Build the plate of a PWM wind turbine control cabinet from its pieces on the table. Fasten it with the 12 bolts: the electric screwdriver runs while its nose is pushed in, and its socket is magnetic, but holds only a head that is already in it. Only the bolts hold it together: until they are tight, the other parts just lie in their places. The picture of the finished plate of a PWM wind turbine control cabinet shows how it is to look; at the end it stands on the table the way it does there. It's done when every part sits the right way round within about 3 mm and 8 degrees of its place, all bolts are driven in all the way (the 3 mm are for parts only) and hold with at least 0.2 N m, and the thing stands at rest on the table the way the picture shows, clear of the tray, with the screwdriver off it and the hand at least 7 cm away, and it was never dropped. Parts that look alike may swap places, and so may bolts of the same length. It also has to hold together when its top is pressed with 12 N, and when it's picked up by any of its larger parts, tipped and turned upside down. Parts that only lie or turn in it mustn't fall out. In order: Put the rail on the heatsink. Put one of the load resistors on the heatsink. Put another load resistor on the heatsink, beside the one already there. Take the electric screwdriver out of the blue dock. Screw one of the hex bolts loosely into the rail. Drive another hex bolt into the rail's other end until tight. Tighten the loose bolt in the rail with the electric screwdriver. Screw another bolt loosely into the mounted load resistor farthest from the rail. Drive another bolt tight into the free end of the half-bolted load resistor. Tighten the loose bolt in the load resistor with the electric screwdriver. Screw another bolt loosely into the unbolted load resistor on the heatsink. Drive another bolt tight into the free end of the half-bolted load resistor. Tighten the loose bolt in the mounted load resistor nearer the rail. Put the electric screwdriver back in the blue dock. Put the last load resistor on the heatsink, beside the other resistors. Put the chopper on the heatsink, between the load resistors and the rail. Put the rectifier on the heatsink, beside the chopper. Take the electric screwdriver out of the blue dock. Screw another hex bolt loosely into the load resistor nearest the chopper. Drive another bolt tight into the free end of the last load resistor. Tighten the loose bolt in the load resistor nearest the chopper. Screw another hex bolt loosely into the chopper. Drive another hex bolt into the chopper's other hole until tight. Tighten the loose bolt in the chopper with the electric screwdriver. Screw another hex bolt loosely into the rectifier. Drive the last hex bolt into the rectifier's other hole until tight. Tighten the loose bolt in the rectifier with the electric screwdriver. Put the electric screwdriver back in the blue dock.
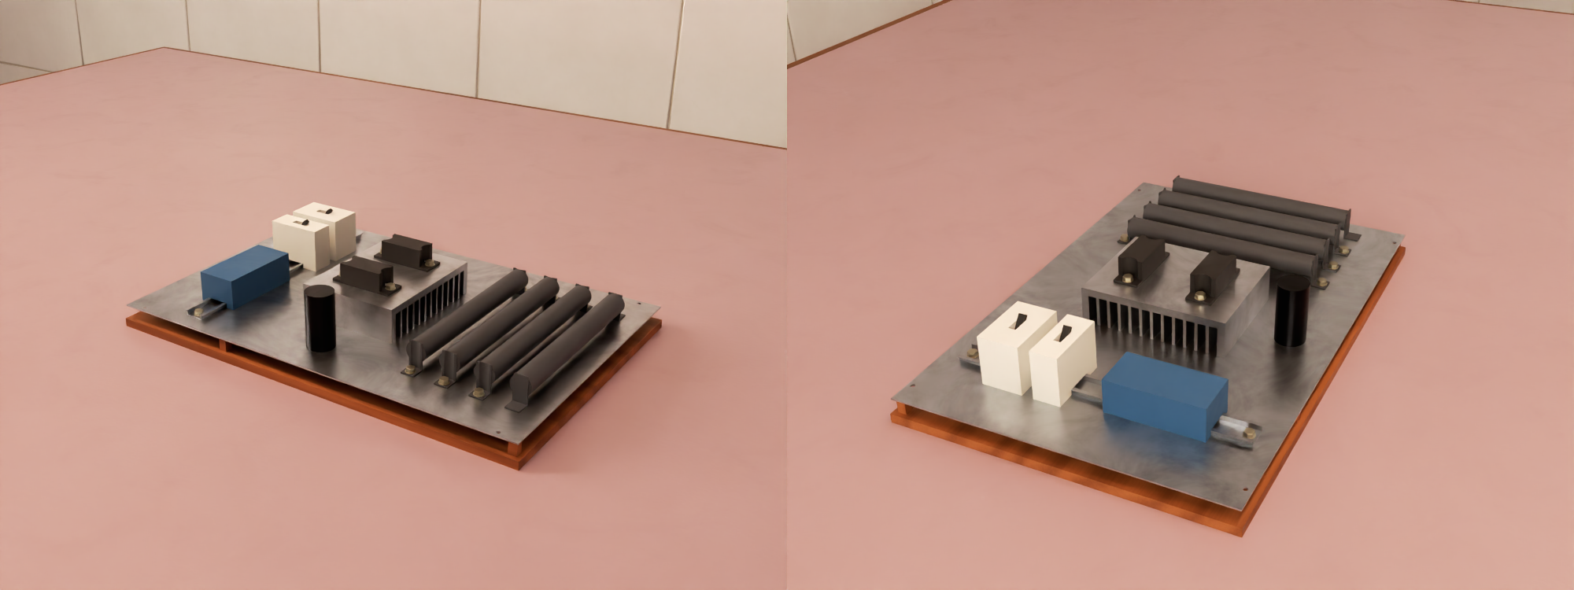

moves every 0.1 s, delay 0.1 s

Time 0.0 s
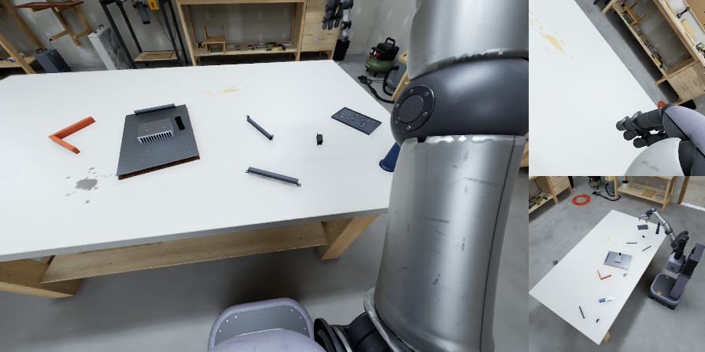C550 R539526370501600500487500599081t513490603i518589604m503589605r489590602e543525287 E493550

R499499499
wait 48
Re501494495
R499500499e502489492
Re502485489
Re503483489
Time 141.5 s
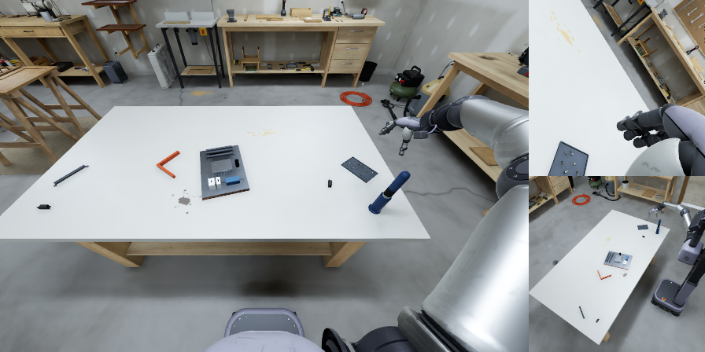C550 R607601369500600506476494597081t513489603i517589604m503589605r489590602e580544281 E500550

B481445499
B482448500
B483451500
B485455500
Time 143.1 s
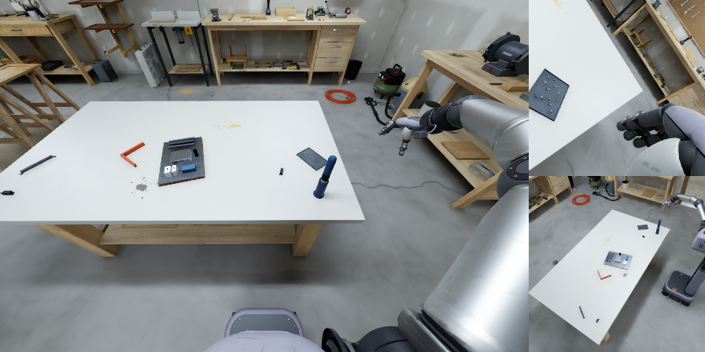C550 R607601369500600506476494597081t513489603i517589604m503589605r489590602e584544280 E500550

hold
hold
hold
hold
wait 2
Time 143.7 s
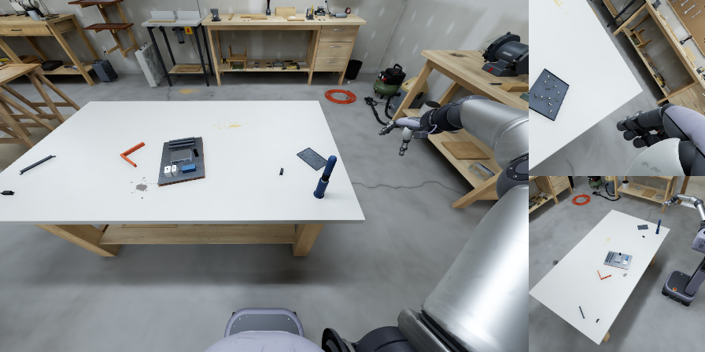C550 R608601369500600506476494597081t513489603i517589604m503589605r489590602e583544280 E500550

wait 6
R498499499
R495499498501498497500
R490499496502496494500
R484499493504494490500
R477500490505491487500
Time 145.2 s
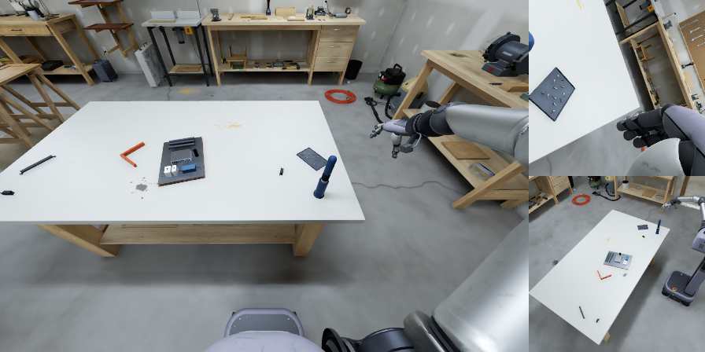C550 R598601366520597516461493592081t513489603i517589604m503589605r489590602e582535273 E500550

R467499486508486480500
R467499486507487480500
R467500486507487480500
R467500487508487480500
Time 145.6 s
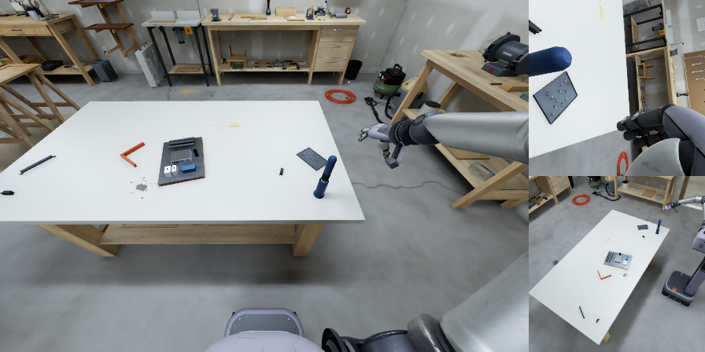C550 R589601362537588528446495584081t513489603i517589604m503589605r489590602e579528267 E500550

R467501487508486481500
R468500487509486481500
R469501487510486482500
R469501486512486482500
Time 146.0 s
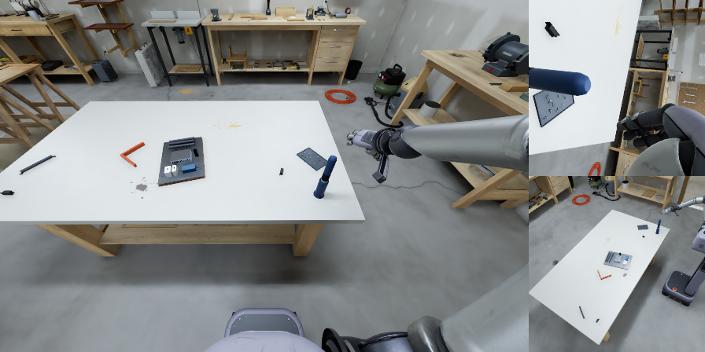C550 R579601359550576543434501575081t513489603i517589604m503589605r489590602e574523264 E500550

R469502486513486483500
R469502485514486484500
R469502486514486485500
R469501486515486485500e497499501
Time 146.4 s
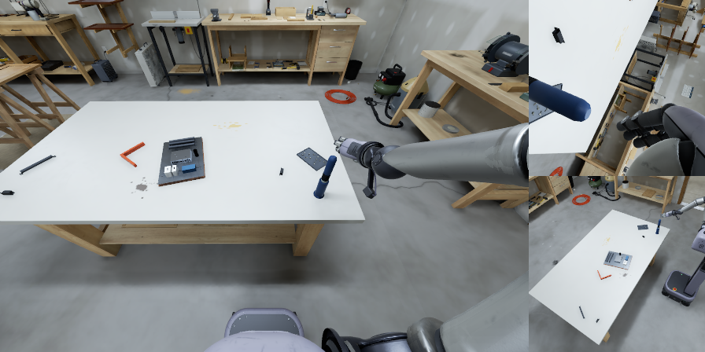C550 R570601355554558560424504564081t513489603i517589604m503589605r489590602e571521263 E500550

R470504487515487486500
R472508488515487486500
R476518490514487487500
R482531492514488488500
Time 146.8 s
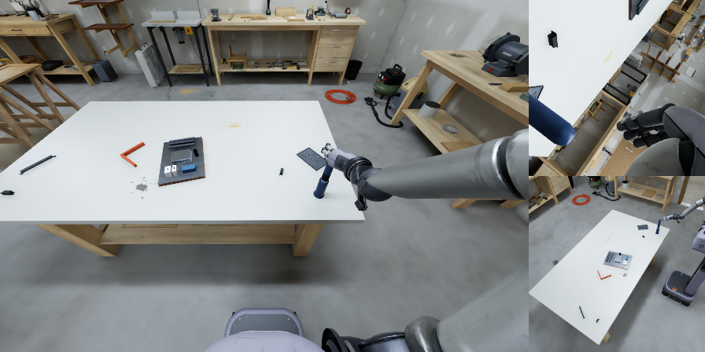C550 R561602352552539576416508553081t513489603i517589604m503589605r489590602e570521264 E500550

R489545494513489490500e513537544
R495557496513490492500
R499563497512491493500
R501564498512491493500
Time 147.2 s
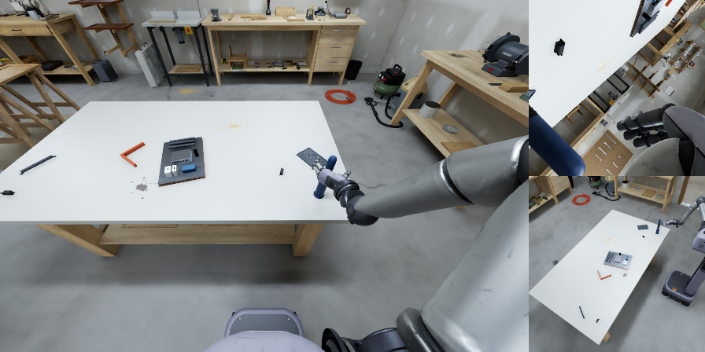C550 R557616351545521587411510544081t513489603i517589604m503589605r489590602e572531277 E500550

R500558497510492494500e508563538
R499549497508493495500
R499535497506495496500
R499521498
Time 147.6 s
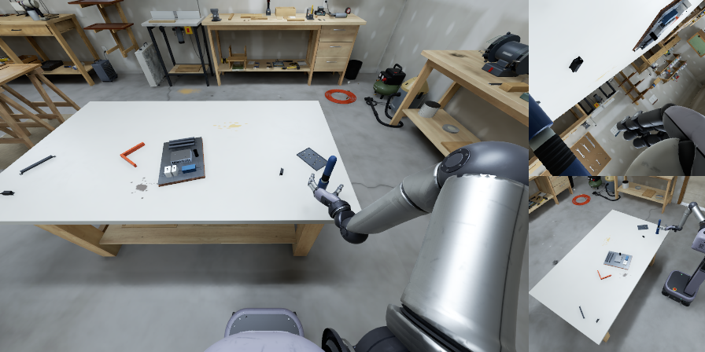C550 R557634350539509592408511537081t513489603i517589604m503589605r489590602e575550290 E500550

R499510498
R499504499
hold
hold
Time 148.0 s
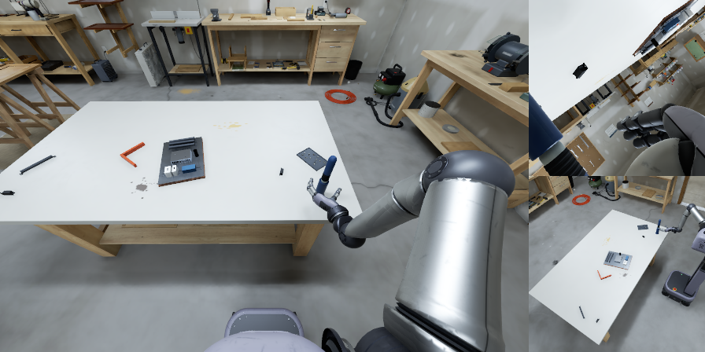C550 R557638350537506593408512536081t513489603i517589604m503589605r489590602e575556293 E500550

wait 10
R499499501
R500500503
R503500510
R506501517499500500500
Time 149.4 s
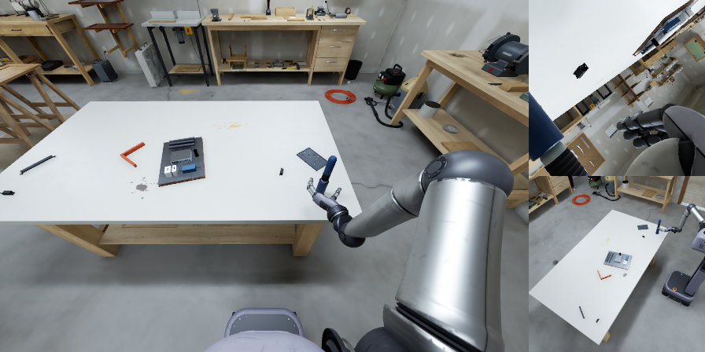C550 R557638351537506593408512536081t513489603i517589604m503589605r489590602e575557293 E500550

R510501525
R512501530498500500500
R513501533498500499500
R513501534497500499500
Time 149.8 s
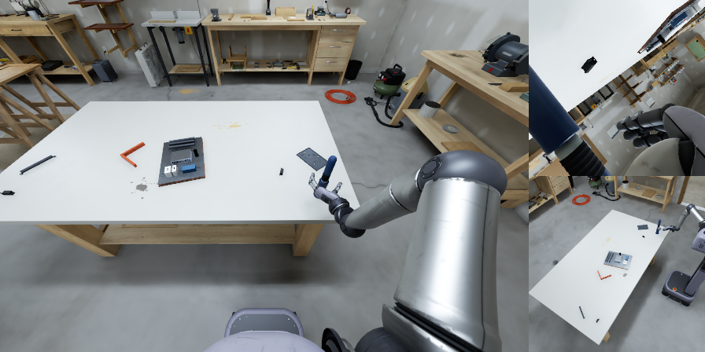C550 R561639359537508593408513536081t513489603i517589604m503589605r489590602e574557294 E500550

R513500534e498506503
R514500532497500500500
R513500528
R510499523
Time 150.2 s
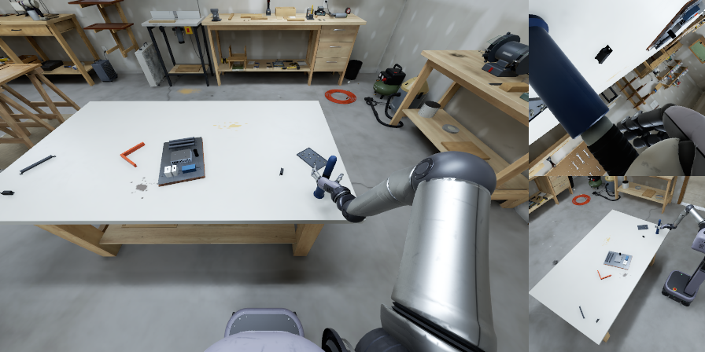C550 R565639369537510592408514536081t513489603i517589604m503589605r489590602e573559295 E500550

R507499518
R505499514
R504499511
R503499509
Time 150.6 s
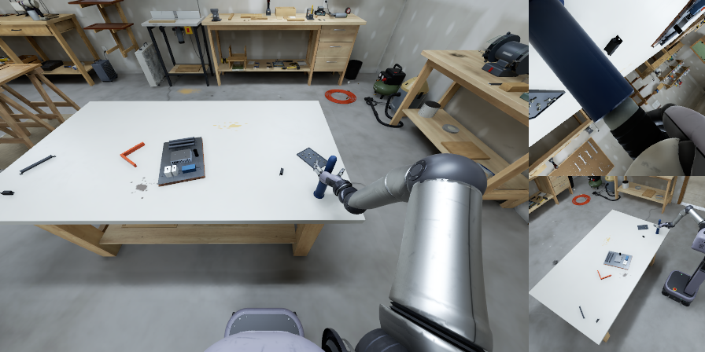C550 R568639375537511592408514535081t513489603i517589604m503589605r489590602e573561296 E500550

R502499506500500499500
R501499504
hold
hold
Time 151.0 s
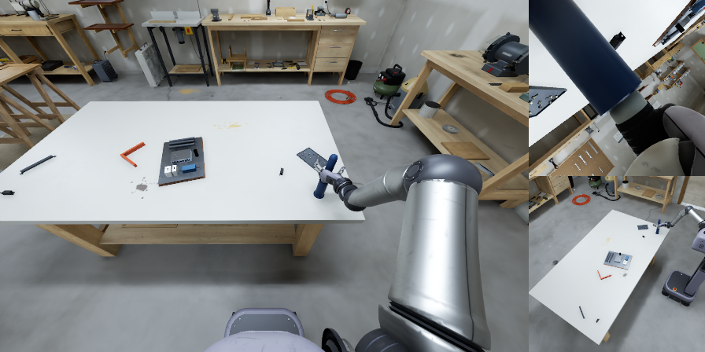C550 R569639377537511592408515535081t513489603i517589604m503589605r489590602e572562297 E500550

hold
Rt500510501i500492501m500495500r500495500
hold
Ri500493501m500495500
Rt499506500i501495500m500495500r500496500
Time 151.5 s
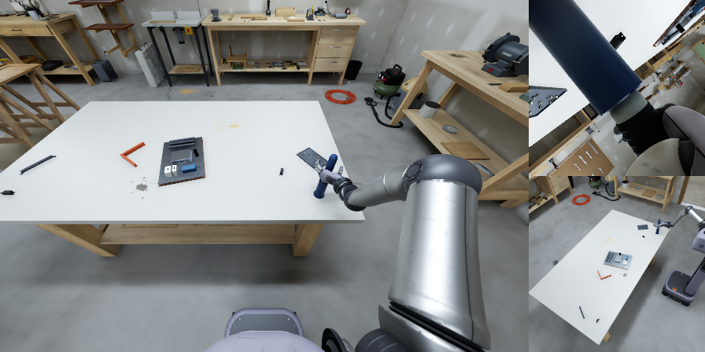C550 R569639378537511592408515535073t513498604i517582605m503585605r489586603e572562297 E500550

Rt499506500i501495500m500495500r500496500
Rt500507500i500495500m500495500r500496500
Rt500507500i500495500m500495500r500496500
Rt500507500i500495500m500495500r500496500
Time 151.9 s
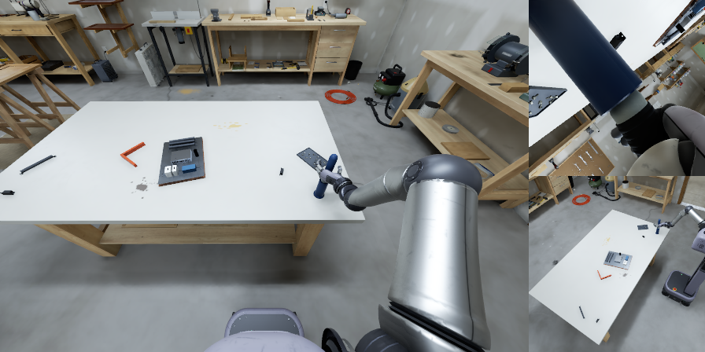C550 R569639378537511592408515535061t513505604i518576605m503580605r489581602e572562297 E500550

Rt500506500i500495500m500495500r500496500
Rt500505500i500495500m500495500r500496500
Rt500504500i500495500m500495500r500496500
Rt500503500i500495500m500495500r500496500
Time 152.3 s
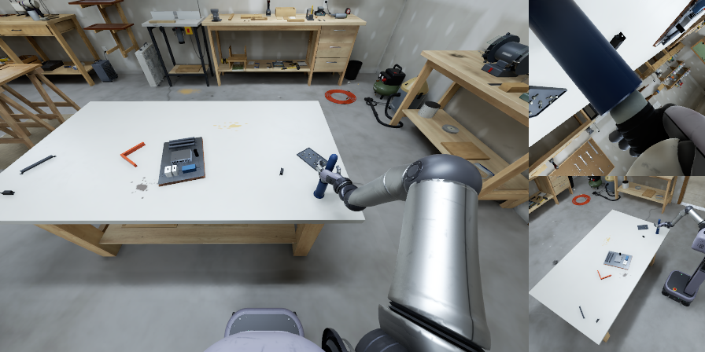C550 R569639378537511592408515535048t513511604i518570605m503573605r490576602e572562297 E500550

Rt500503500i500495500m500495500r500496500
Rt500503500i500495500m500495500r500496500
Rt500503500i500495500m500495500r500495500
Rt500503500i500501500m500495500r500495500
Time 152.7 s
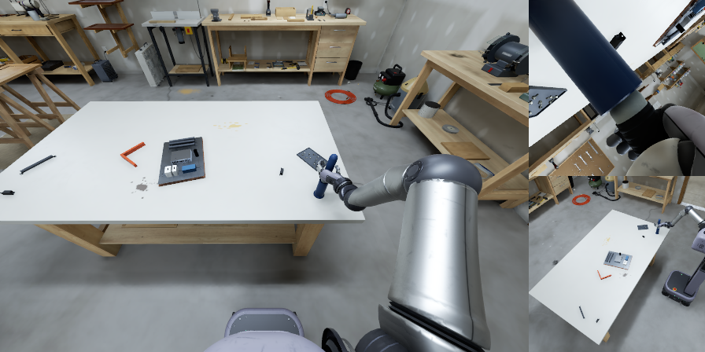C550 R569639378537511592408515535038t513515604i518564605m503568605r490572602e572562297 E500550

Rt500503500m500495500r500495500
Rt500503500m500495500r500495500
Rt500503500m500495500r500495500
Rt500503500m500495500r500495500
